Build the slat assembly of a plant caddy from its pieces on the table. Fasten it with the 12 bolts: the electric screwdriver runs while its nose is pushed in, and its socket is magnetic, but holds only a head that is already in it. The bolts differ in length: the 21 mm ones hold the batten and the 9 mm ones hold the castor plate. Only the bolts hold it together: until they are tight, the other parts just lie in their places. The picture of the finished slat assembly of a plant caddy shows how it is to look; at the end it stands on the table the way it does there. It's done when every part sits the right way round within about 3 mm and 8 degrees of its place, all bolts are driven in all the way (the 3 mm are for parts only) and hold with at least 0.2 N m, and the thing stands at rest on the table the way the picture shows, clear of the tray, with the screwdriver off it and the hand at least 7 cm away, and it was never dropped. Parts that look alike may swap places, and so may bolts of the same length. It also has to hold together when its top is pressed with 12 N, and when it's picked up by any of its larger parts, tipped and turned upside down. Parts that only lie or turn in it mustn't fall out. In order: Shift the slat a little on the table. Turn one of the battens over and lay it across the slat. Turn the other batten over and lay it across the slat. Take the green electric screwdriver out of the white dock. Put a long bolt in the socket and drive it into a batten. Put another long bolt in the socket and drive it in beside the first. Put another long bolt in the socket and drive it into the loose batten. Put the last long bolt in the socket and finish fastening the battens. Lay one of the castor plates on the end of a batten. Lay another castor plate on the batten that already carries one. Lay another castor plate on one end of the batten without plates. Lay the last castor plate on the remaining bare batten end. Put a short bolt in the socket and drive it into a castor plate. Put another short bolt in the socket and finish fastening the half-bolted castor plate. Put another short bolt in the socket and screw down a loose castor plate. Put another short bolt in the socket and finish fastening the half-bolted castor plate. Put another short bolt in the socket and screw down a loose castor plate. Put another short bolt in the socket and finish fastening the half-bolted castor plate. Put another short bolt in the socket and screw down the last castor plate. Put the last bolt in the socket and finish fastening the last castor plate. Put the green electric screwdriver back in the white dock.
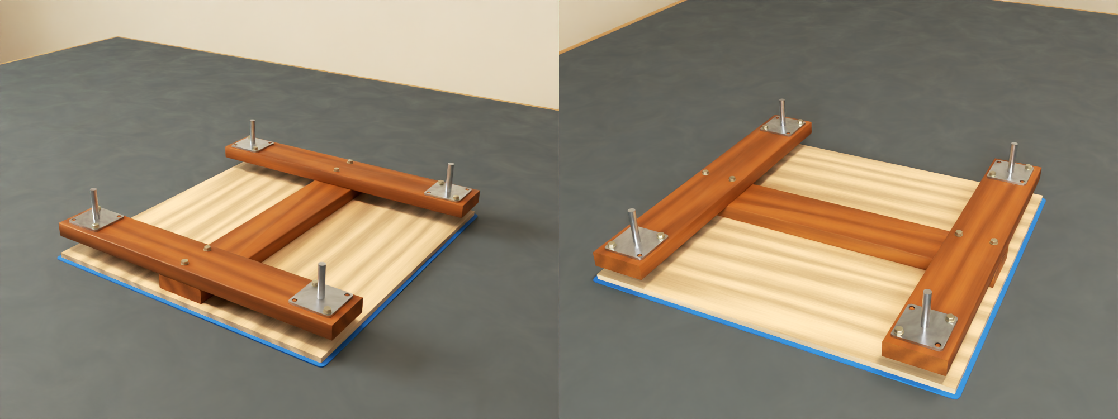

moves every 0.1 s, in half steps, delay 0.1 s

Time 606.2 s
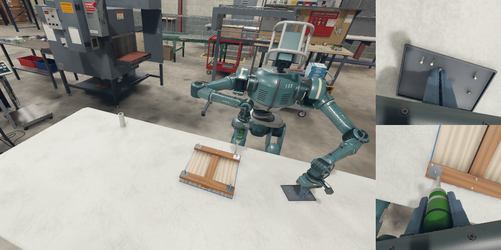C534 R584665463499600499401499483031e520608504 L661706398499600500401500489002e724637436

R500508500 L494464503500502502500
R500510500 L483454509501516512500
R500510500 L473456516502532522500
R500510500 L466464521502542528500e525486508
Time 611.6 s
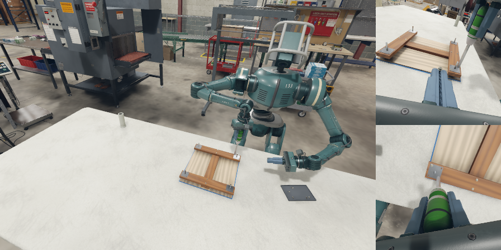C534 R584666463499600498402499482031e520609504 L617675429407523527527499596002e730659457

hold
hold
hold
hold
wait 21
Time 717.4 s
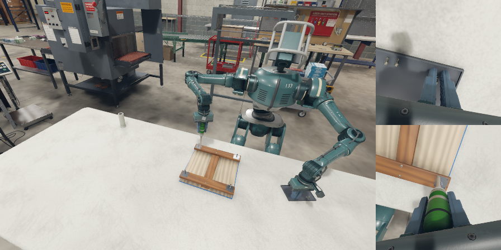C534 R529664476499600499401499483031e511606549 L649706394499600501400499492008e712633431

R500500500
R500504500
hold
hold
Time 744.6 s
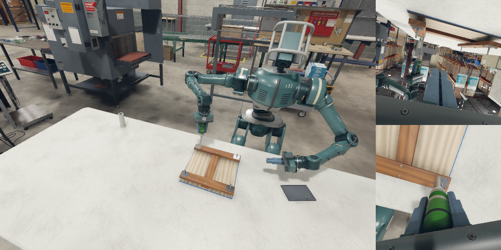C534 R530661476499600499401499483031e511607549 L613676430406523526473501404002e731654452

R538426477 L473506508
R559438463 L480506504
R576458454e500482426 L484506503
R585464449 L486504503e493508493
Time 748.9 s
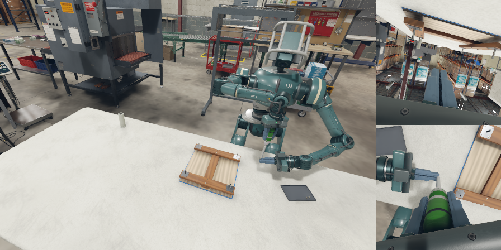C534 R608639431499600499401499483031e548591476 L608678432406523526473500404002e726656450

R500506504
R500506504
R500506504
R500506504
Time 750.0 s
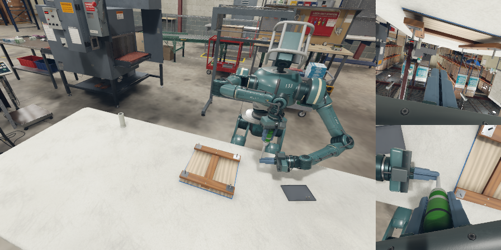C534 R608641432499600499401499483031e547592477 L608678432406524526473501404002e726656450

hold
R500500500500506500500
R500500500500524500500
R502500500500540500500
R502500500500546502500
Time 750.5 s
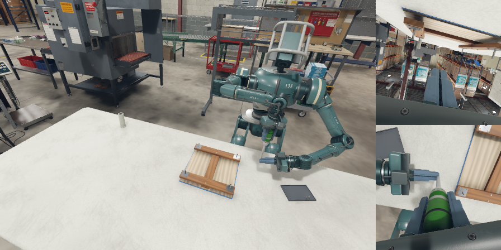C534 R608641432499600499400499500031e547592477 L608678432406524526473500404002e726656450

R502500500500546500500
R500500500500546500500e500492502
R500500500500546500500
R500500500500546500500
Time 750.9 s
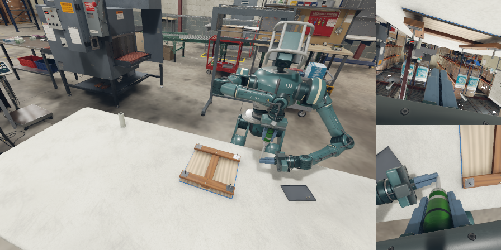C534 R608641432498600500406499535031e548590477 L608678432406524526473500404002e726656450

R500502500500546500500
R500500500500546500500
R500500500500546500500e502490500
R502500500500546500500
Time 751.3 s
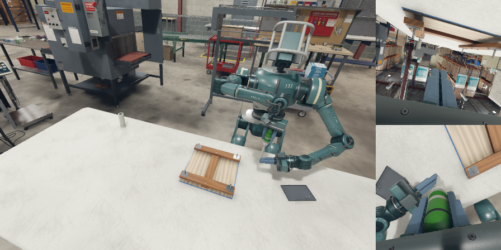C534 R608642432498600500425499566031e548589477 L607678432406523526473500404002e726655450

R502502500500540500500
R500502500500522500500
R500500500
hold
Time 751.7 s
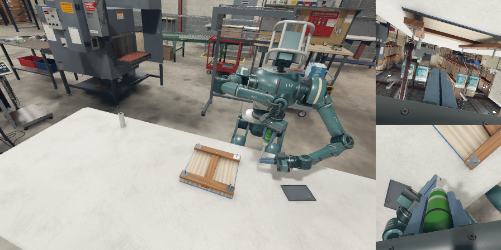C534 R608642431498600501439499579031e548589477 L608678432406523526473500404001e726655450

hold
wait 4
L500500500500500500514
L500500500500500500508
hold
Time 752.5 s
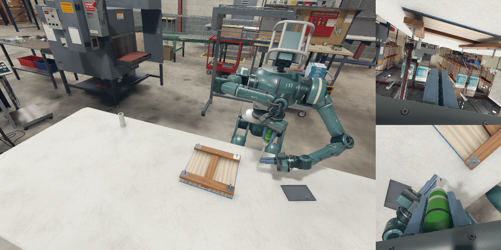C534 R608642431498600501438499579031e548589477 L608678432406523526473500404008e726655450

hold
R496496502 L506500499
R485488509500496500500 L525494494
R468484521500488500500 L541492485494502497500
R447492538500478500500 L550498476479506488500
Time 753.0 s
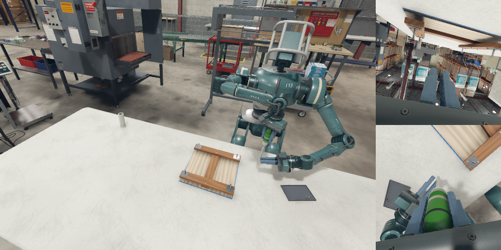C534 R606641433499600501436499577031e545588479 L611677431406524526473500404008e730654451

R428502548500472500500 L553502468466512479500
R417506551500470500500e430508564 L553506462456516474500
R417506551500470500500 L554510456452518472500
R419506553502470500500 L554512456452522470500
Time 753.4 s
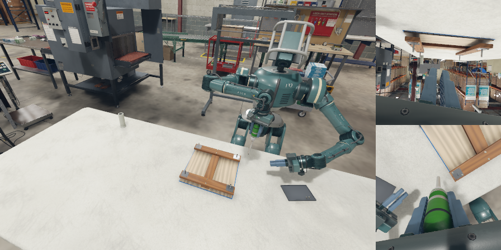C534 R587641445499600499420499560031e529591493 L625678422416549524460475412008e735644446

R419508553502470500500 L552514458455526468500
R417508551500470502500 L554516456457528468500
R415506551500470502500e454512586 L554516456459532468500
R415506551502470500500 L556518457461534467500
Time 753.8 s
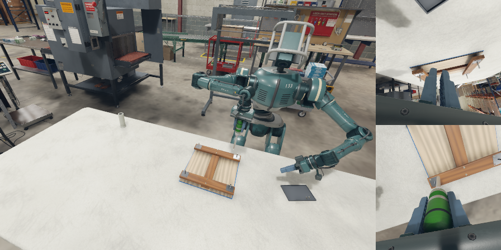C534 R571643455498600499409499542031e517595512 L635681414433572520439462431008e735636442

R417508551502468500500 L556518457465536465500
R417508551500468500500 L556520457467538465500
R419506551500470500500 L556520457469538465500
R419506553500470500500 L558522457473540464500
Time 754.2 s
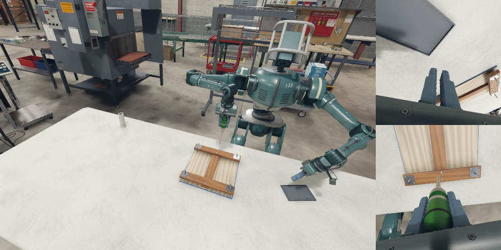C534 R553645467499600499402499519031e511599533 L648686404459590513414466463008e732631438

R419508551500468502500 L558524455477542462500
R419508551500468502500 L556524457481542462500e476482480
R421510551502470500500 L552524460483538466500
R430518544502474500500 L536522473488528475500
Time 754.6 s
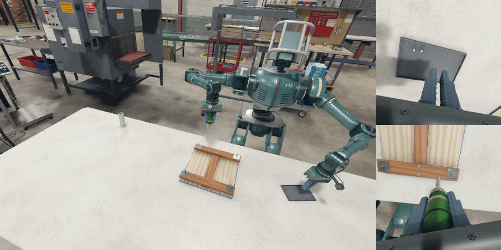C534 R535647479499600498400499495031e512604552 L661691394489599505401489497008e727628434

R447530534500480502500 L521522484493516483500
R472544520500490502500 L511524493497508494500
R489548507 L504524498
R498536502
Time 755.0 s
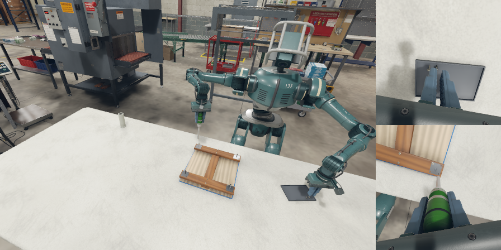C534 R525657485499600499401498483031e513606559 L665697391499600501400499509008e725629433

R500524500
R502518500
R502514500 L500500500
hold
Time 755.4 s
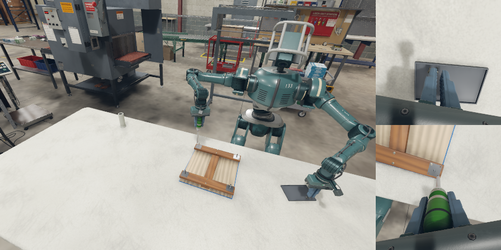C534 R525661485499600499401498483031e513606560 L665697391499600501400499509008e725629434

R500500500
hold
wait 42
L500506504500500500503
L501518510
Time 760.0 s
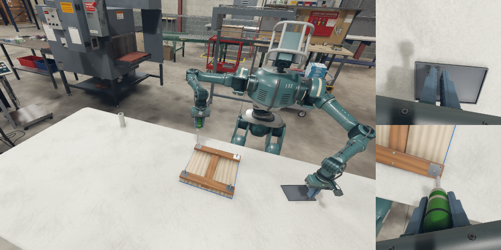C534 R525662485499600499401498484031e513606560 L665698391499600501400499509011e725629434

L501526514500498500500
L501528516
L501524512
L502518504
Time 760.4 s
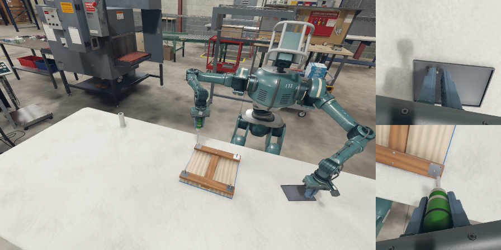C534 R525662485499600499401498484031e513606560 L665703394499600501400499508011e726632435

L500516502
L500514500
L500512500
L502512500500500500489
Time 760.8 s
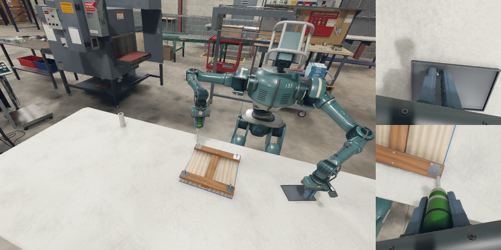C534 R525662485499600499401498484031e513606560 L665705394499600500400499508011e726632435

hold
hold
hold
hold
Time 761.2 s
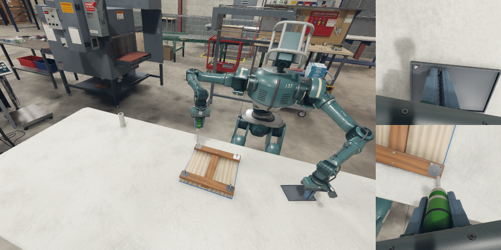C534 R525662485499600499401498484031e513606560 L665706394499600500400499508006e726633435

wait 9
L502504500
L502496502
L500488504
L493486511
L486492521
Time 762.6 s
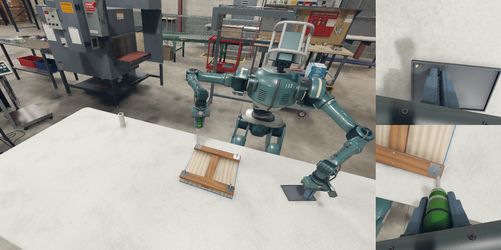C534 R525662485499600499401498484031e513606559 L665704395499600500400499508006e726632435

L486502521
L491510515
L495514508
L498514504
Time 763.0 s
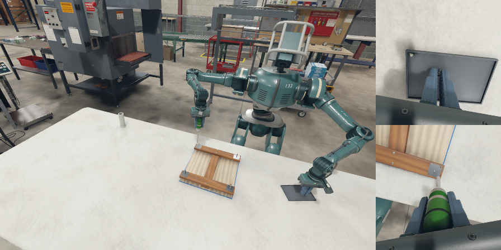C534 R525662485499600499401498484031e513606560 L662705399499600500400499508006e726633435

hold
L500506502500500500514
L500506500500500500505
hold
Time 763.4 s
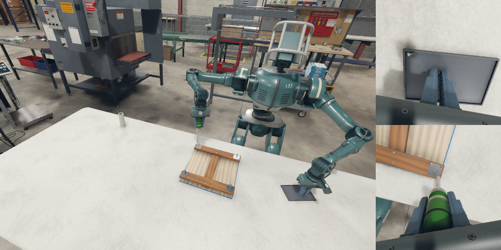C534 R525662485499600499401498484031e513606560 L662706399499600500400499508014e726634435

hold
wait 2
L500500500
L500490500e500488496
L500478498500500500503
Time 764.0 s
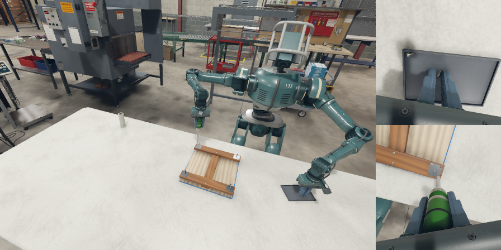C534 R525662485499600499401498484031e513606560 L662705399499600500400499508011e726633435

L501472494
L499470488500500500495
L499472484
L497476486
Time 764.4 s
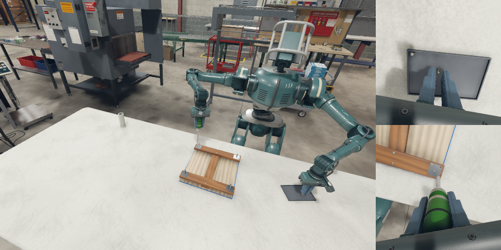C534 R525662485499600499401498484031e513606560 L662698396499600500400499508007e726630434

L499486492
hold
hold
hold
L500500500
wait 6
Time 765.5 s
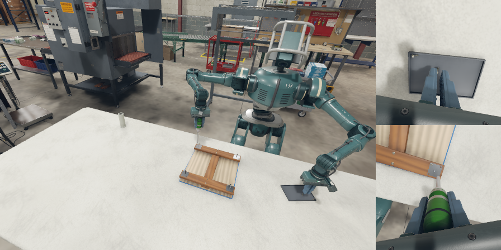C534 R525662485499600499401498484031e513606560 L662697395499600500400499508007e725629434

hold
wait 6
R502502500 L500510500500508500500
R502506498 L498524500500516500500
R502508498 L496530500500518500500
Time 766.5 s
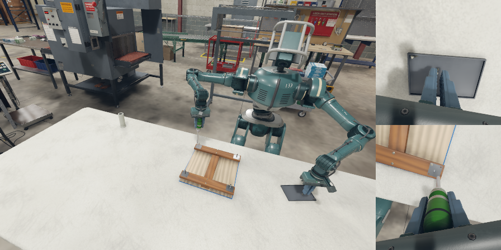C534 R525663485499600499401498484031e513606559 L662701395499600500401499516007e725630434

R502508500 L498528500500516500500
L498520500500510500500
R500504500 L500516500
L500514500
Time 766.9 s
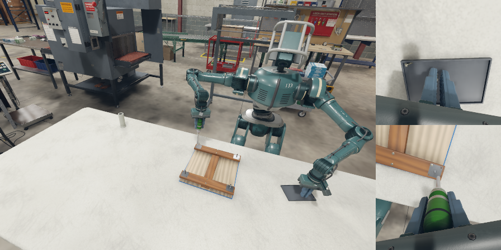C534 R525663485498600499401498484031e513606559 L661705395499600500402499522007e723632434

L500512500
L500508500
hold
hold
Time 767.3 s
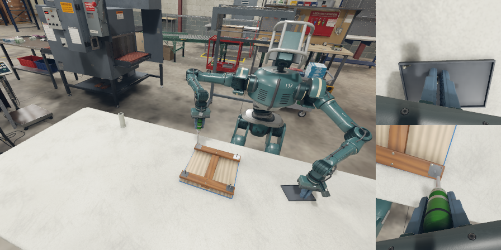C534 R525663485498600499401498484031e513606559 L661706395499600500402499522007e723633434

hold
hold
hold
hold
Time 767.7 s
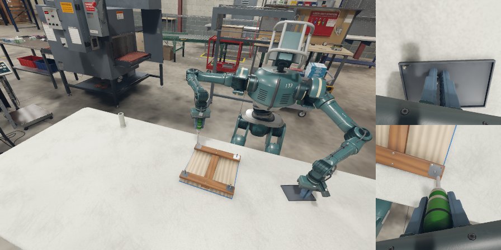C534 R525663485498600499401498484031e513606559 L661706395499600500402499522007e723633434

hold
hold
hold
R500502500
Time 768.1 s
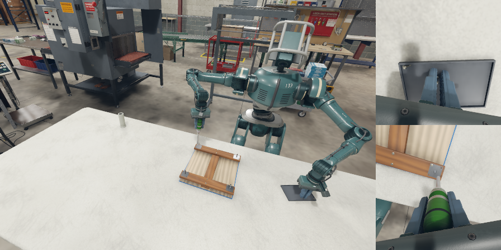C534 R525663485498600499401498484031e513606559 L661706395499600500402499522007e723633434

R500500500
R502500500
hold
R500500502
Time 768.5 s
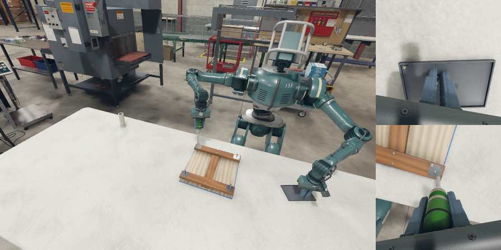C534 R525663485498600499401498484031e513606559 L661706395499600500402499522007e723633434

R500502500
R500502500
hold
hold
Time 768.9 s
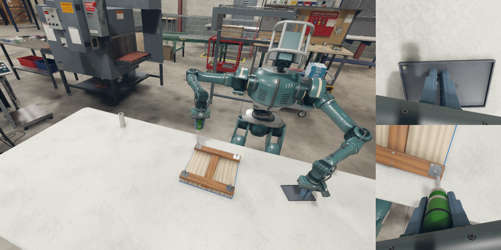C534 R525664485499600499401498483031e513606559 L661706395499600500402499522007e723633434

hold
hold
hold
hold
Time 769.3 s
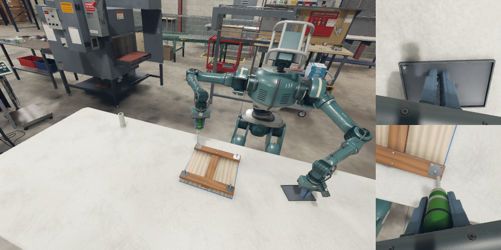C534 R525664485499600499401498484031e513606559 L661706395499600500402499522007e723633434

hold
hold
hold
L500502500500500500493
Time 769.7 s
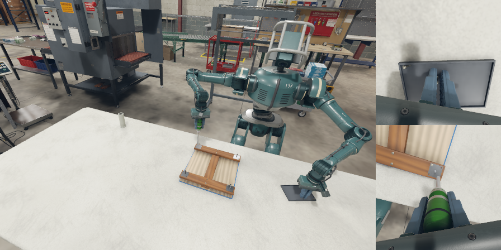C534 R525664485499600499401498484031e513606559 L661706395499600500402499522007e723633434

R502502500
R500508500
R500508500
R500504500500500498500
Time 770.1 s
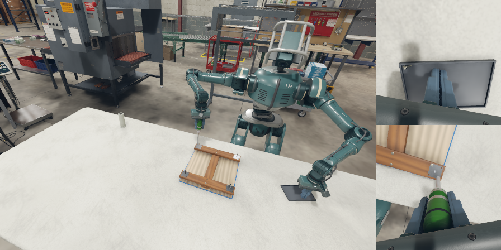C534 R525665485498600498401498484031e513606559 L661706395500600500402500522001e723633434

hold
hold
hold
hold
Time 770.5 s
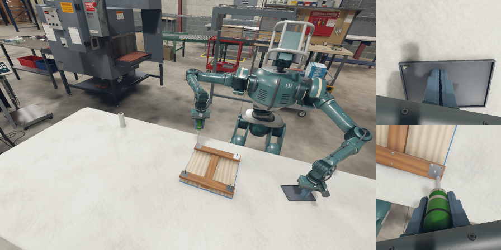C534 R525665485499600498401498484031e513606559 L661706395500600500402500522002e723633434

hold
hold
hold
hold
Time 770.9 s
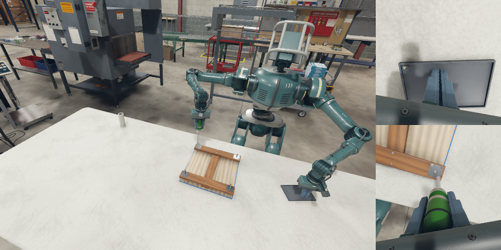C534 R525665485499600498401498484031e513606559 L661706395500600500402500522002e723633434

hold
hold
R500504500
hold
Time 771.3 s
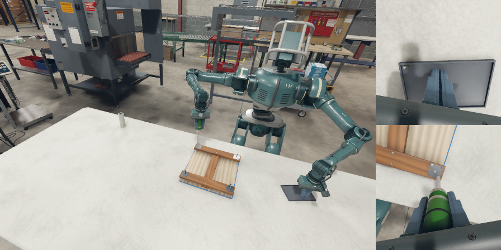C534 R525665485499600498401498483031e513606559 L661706395500600500402499522002e723633434

hold
hold
hold
hold
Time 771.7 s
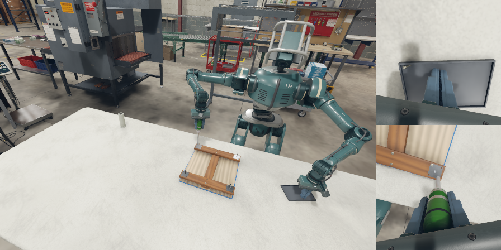C534 R525665485499600498401499483031e513606559 L661706395500600500402499522002e723633434

hold
hold
hold
R498504500
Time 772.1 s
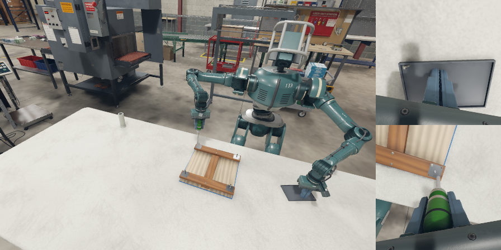C534 R525665485499600498401499483031e513606559 L661706395500600500402499522002e723633434

hold
hold
hold
hold
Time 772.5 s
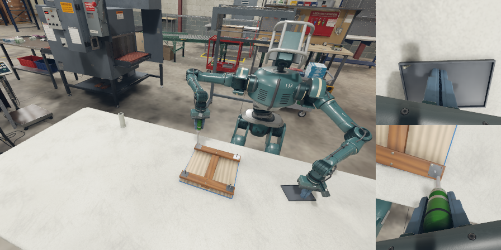C534 R525665485499600498401499483031e513606559 L661706395500600500402499522002e723633434

hold
hold
hold
hold
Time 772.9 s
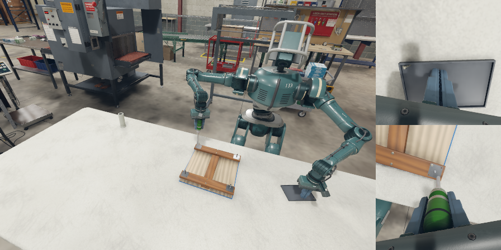C534 R525665485499600498401499483031e513606559 L661706395500600500402499522002e723633434

hold
hold
hold
hold
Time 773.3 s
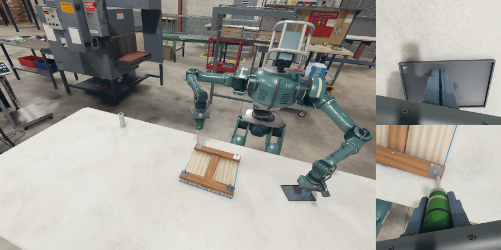C534 R525665485499600498401499483031e513606559 L661706395500600500402499522002e723633434

hold
hold
hold
hold
